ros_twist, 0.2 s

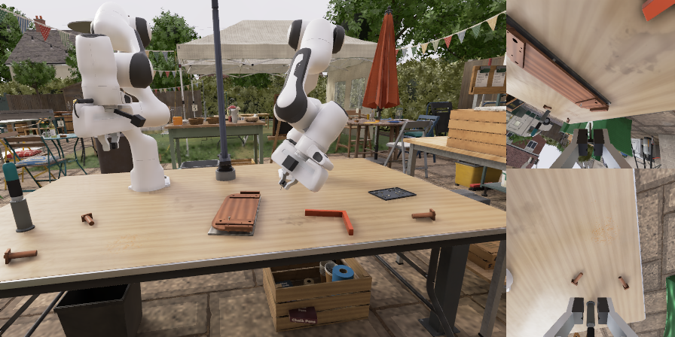R 519 -329 271, 0 0 -100, 96 -28 0, 15. L 530 168 125, -3 -60 -80, 84 43 -35, 6. Camera 1301 -38 380, -96 13 -25, 14 99 -3

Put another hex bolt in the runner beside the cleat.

right_twist: {linear: {x: 0.000, y: 0.000, z: 0.000}, angular: {x: 0.00, y: 0.00, z: 0.00}}
right_gripper: {position: 0.015}
left_twist: {linear: {x: 0.047, y: -0.129, z: -0.006}, angular: {x: 0.19, y: -0.42, z: -1.13}}
left_gripper: {position: 0.000}
